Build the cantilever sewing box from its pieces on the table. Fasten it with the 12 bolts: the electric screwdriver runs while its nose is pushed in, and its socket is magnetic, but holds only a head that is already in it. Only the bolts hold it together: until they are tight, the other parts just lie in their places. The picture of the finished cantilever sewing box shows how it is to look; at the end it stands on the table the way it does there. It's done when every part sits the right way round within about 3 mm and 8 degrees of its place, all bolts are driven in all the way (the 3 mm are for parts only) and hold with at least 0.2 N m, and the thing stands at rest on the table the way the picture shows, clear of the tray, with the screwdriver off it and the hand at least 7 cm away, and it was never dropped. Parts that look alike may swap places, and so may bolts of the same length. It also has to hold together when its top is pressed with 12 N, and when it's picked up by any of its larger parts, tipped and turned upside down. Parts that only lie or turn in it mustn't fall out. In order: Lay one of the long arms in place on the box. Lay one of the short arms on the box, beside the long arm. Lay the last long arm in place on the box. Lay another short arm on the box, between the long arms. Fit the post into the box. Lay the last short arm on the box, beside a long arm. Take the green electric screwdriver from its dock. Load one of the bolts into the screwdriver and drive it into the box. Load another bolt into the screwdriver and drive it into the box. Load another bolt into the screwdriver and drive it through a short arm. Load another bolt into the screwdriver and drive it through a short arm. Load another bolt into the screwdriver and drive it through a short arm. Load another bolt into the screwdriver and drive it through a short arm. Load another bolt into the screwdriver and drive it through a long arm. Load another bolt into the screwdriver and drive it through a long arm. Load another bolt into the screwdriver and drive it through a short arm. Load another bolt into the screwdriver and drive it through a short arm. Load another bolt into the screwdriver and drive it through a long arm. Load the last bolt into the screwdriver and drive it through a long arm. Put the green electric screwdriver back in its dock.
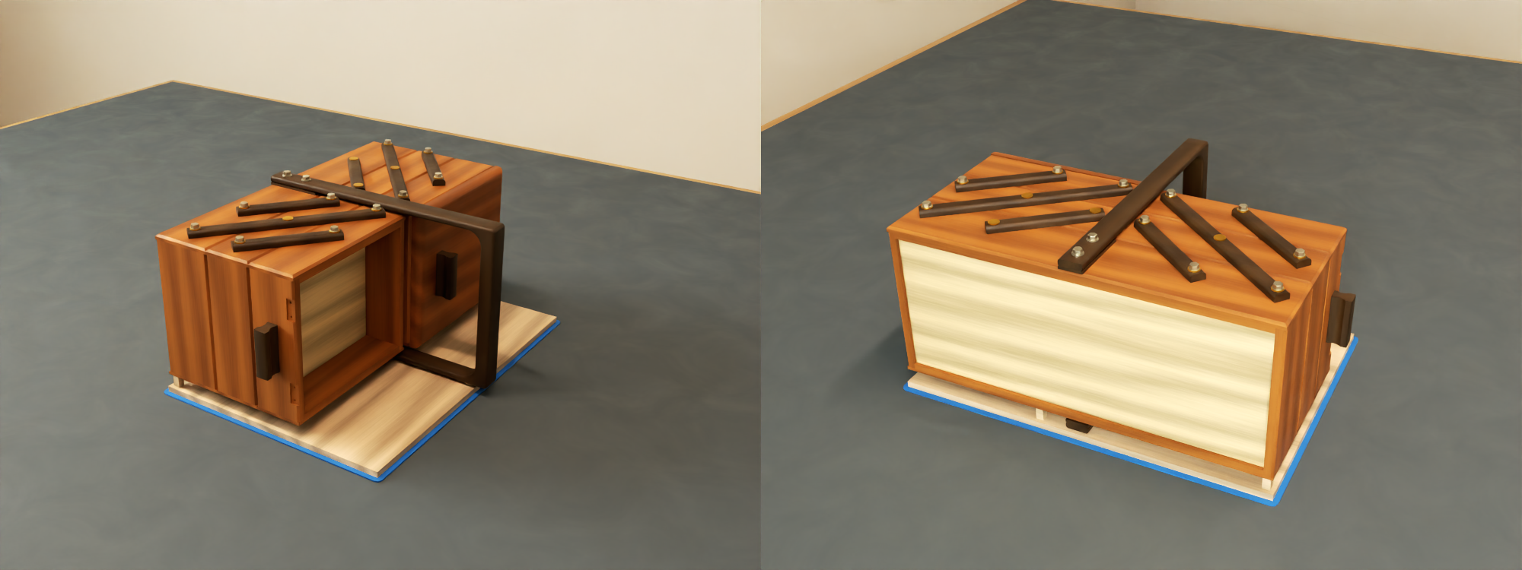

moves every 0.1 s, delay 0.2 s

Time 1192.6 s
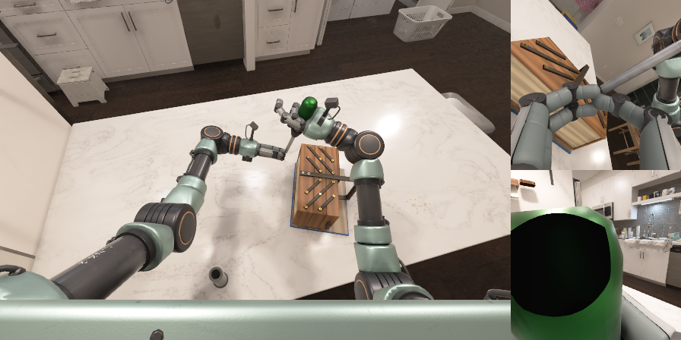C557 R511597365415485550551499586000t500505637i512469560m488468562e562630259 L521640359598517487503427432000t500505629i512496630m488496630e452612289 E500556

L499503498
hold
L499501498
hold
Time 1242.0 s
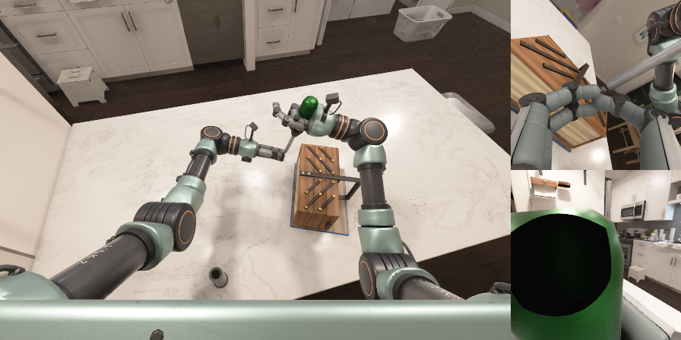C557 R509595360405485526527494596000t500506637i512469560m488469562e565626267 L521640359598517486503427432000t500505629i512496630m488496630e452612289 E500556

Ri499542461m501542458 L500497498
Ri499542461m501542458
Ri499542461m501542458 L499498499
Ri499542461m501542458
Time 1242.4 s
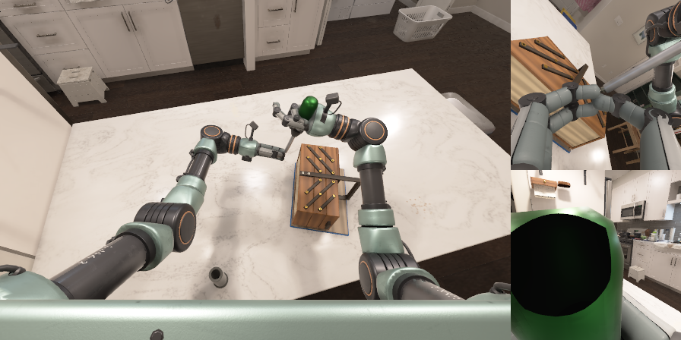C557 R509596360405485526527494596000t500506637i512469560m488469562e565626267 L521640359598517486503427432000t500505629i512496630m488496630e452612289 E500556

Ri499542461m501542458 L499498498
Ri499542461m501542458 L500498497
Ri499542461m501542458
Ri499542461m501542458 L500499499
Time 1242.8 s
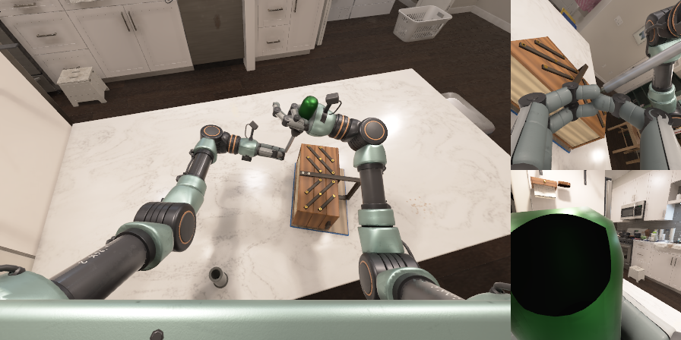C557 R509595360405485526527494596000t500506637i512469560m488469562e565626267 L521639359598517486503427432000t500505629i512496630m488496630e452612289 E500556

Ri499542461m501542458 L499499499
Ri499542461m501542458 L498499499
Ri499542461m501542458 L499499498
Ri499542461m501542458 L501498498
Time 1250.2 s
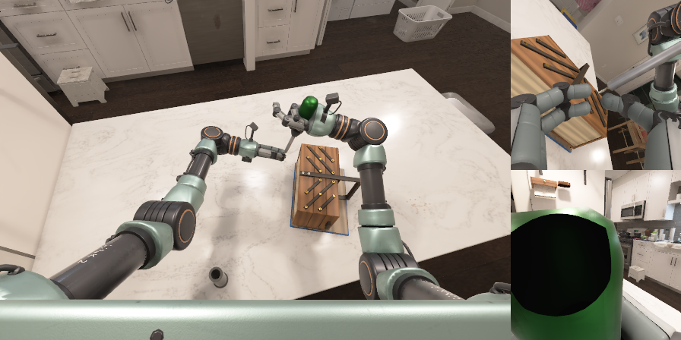C557 R509595360405485526527494596000t500506637i512469560m488469561e565626267 L521641359598517486503427432012t500515630i512486631m488486631e452611290 E500556

Ri499542461m501542459 L499500498
R499497498i499542461m501542459
R499495498i499542461m501542459 L498501499
R500493498i499542461m501542459 L497503500
R501491498i499542461m501542459 L493505500
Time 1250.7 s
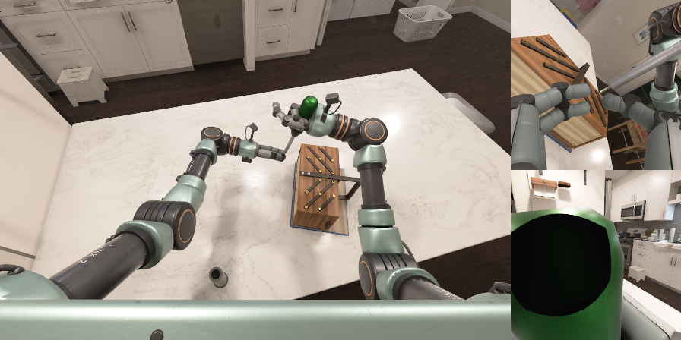C557 R509595360405485526527494596000t500506637i512469560m488469561e565626267 L521641359598517486503427432013t500516630i512486631m488486631e452611290 E500556

R501489497i499542461m501542459 L489504500
R505496495499503498500i499542461m501542459 L483505498501501503500
R512507491497507496500i499542461m501542459 L477507495501502507500t500499500i500501500
R519518486495511495500i499542461m501542459 L469511491501502511500
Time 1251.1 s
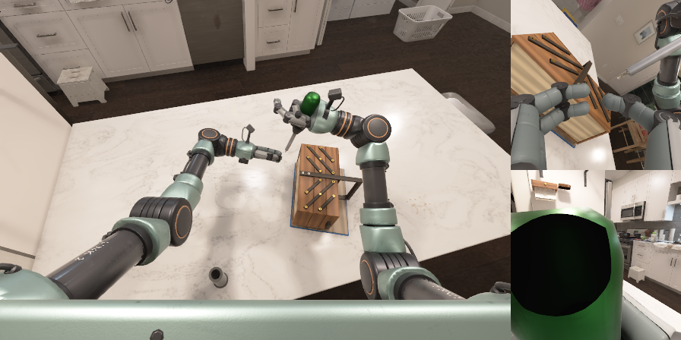C557 R510592360405486527528494596000t500506637i512469560m488469561e565626268 L517644359598517486503427432013t500516630i512486631m488486631e450610291 E500556

R523524481494514495500i499542461m501542459 L464514487501501515500m500501500
R523529480493515494500i499542461m501542459 L460515485501501517500
R521530480492515493500i499542461m501542459 L457515485501501518500t500499500i500501500
R513529486494512495500i499542461m501542459 L456515485501501519500
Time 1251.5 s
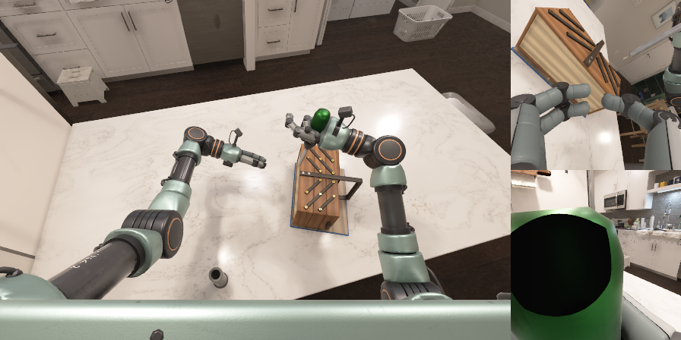C557 R517600355409493541541498591000t500506637i512469560m488469561e574629254 L506649356593532484513429431012t500515630i512486631m488486631e445615286 E500556

R505528492497506497500i499542461m501542459 L455514484501500519500m500501500
R501525496i499542461m501542459 L452514484502500519500
R500518498i499542461m501542459 L451514483502500519500t500499500
R500510498i499542461m501542459 L453513483502499519500
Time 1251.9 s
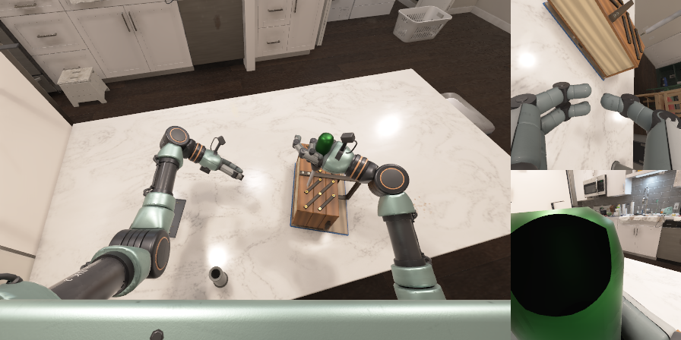C556 R524614350417503556556502583000t500506637i512469560m488469561e579630239 L487657350580557485532437430010t500514630i512487631m488487631e438621279 E500556

R500503498i499542461m501542459 L455511483502498519500i500501500m500501500
Ri499542461m501542459 L454512482502499520500
Ri499542461m501542459 L454513481502499520500t500499500i500501500
R500498499499501499500i499542461m501542459 L454513480502498520500
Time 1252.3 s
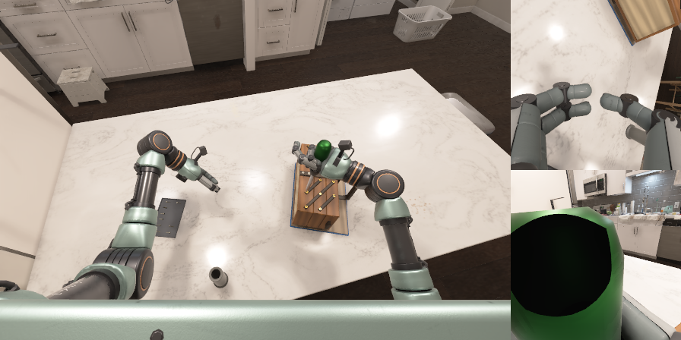C556 R524619349417503556556502583000t500506637i512469560m488469561e578630237 L463665342558581489552453429009t500513630i512488631m488488631e430626269 E500556

Ri499542461m501542459 L454512480502498520500i500501500m500501500
Ri499542461m501542459 L454513480502498521500
Ri499542461m501542459 L455513481501497522500
Ri499542461m501542459 L455512481502497523500
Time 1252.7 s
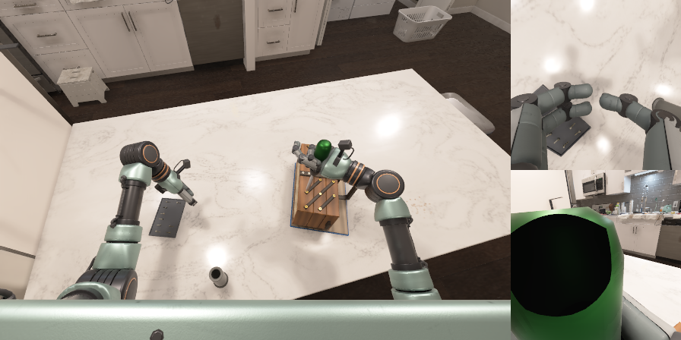C556 R524619350418503557557502582000t500506637i512469560m488469561e578630237 L443672334531595493565473429007t500513630i512488631m488489631e424628260 E500556

R500499499i499542461m501542459 L454512481502497523500
Ri499542461m501542459 L458515481502497522500
Ri499542461m501542459 L463518482502498520500
Ri499542461m501542459 L471523484502499517500
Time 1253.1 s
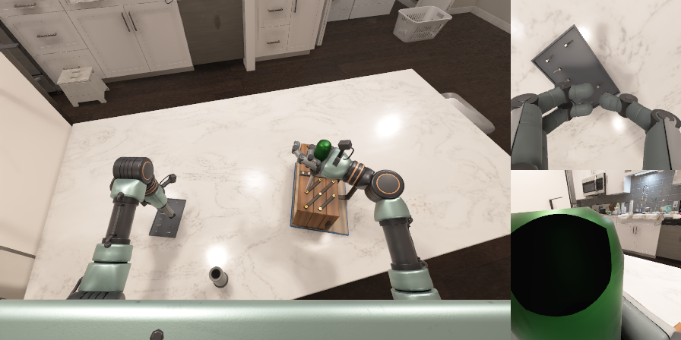C556 R524619350418503557557502582000t500506637i512469560m488469561e578630237 L422678327499600496574498432007t500512630i512489631m488489631e420630250 E500556

Ri499542461m501542459 L481527489501500511500
Ri499542461m501542459 L490526493500500506500
Ri499542461m501542459 L497521498
Ri499542461m501542459 L500513500
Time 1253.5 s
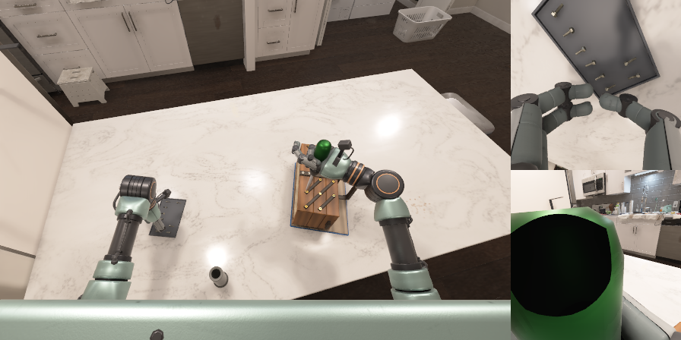C556 R524619350418503557557502582000t500506637i512469560m488469561e578630238 L410690321478597497573515433007t500512630i512489631m488489631e421631242 E500556

Ri499542461m501542459
Ri499542461m501542459
Ri499542461m501542459
Ri499542461m501542459
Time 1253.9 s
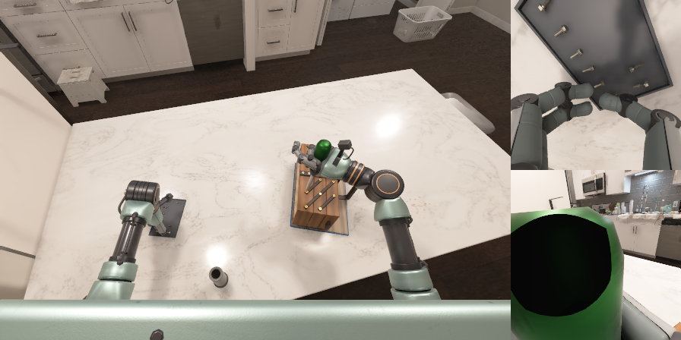C556 R524619350418503557557502582000t500506637i512469560m488469561e578630237 L410694321477597497573516434007t500512630i512489631m488489631e422631242 E500556

Ri499542461m501542459
Ri499542461m501542459
Ri499542461m501542459
Ri499542461m501542459
Ri499542461m501542459
Ri499542461m501542459
Ri499542461m501542459
Ri499542461m501542459
Ri499542461m501542459
Ri499542461m501542459
Ri499542461m501542459
Ri499542461m501542459
Ri499542461m501542459
Ri499542461m501542459
Ri499542461m501542459
Ri499542461m501542459
R500499499i499542461m501542459
R501500499i499542461m501542459
R502501499i499542461m501542459
R502502500i499542461m501542459
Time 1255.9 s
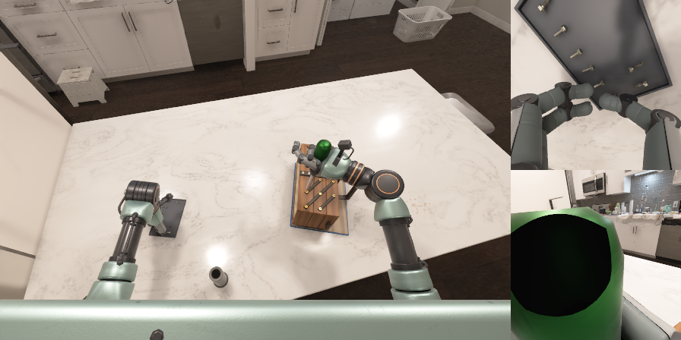C556 R524619350418503557557502582000t500506637i512469560m488469561e578630238 L410694321477597498573516434007t500512630i512489631m488489631e422631242 E500556

R501502500i499542461m501542459
Ri499542461m501542459
R499500499i499542461m501542459
R499500499i499542461m501542459
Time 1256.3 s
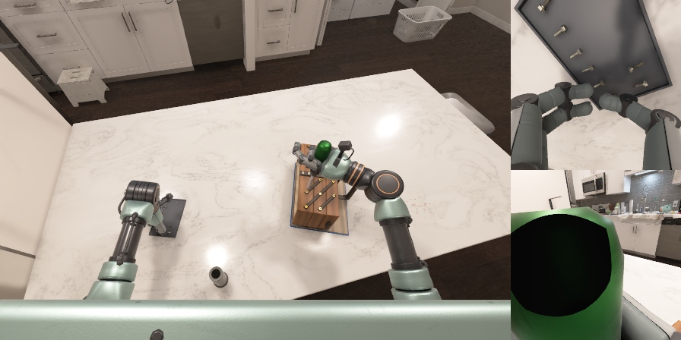C556 R525621350418503557557502582000t500506637i512469560m488469561e578630238 L410694321477597498573516434007t500512630i512489631m488489631e422631242 E500556

R499500499i499542461m501542459
R499500499i499542461m501542459
R499500499i499542461m501542459
R500500498i499542461m501542459
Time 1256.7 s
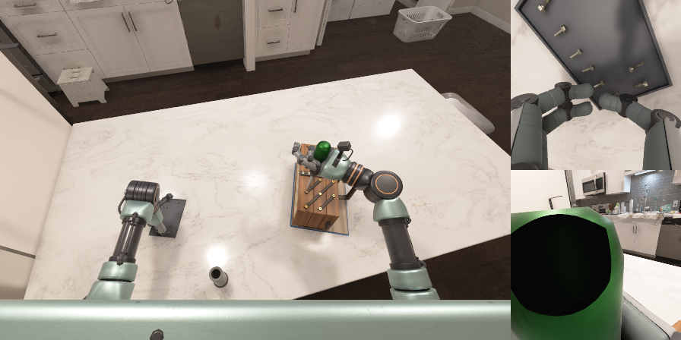C556 R525621350418503557557502582000t500506637i512469560m488469561e578630238 L410694321477597498573516434007t500512630i512489631m488489631e422631242 E500556

R500500498i499542461m501542459
R501500498i499542461m501542459
R501500498i499542461m501542459
R501501499i499542461m501542459
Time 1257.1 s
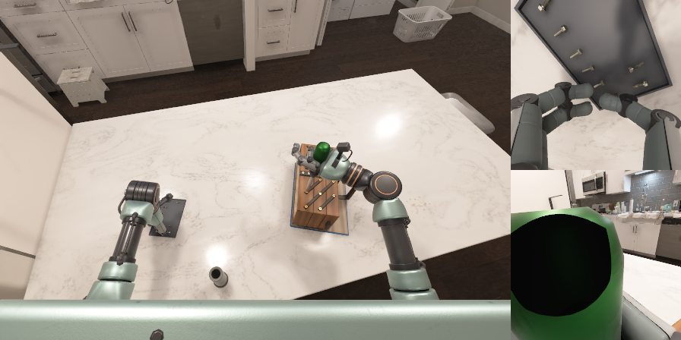C556 R525622350418504557557502582000t500506637i512469560m488469561e578630237 L410694321477597497573516434007t500512630i512489631m488489631e422631242 E500556

R501500500i499542461m501542459
R500500501i499542461m501542459
R499500500i499542461m501542459
R499501498i499542461m501542459
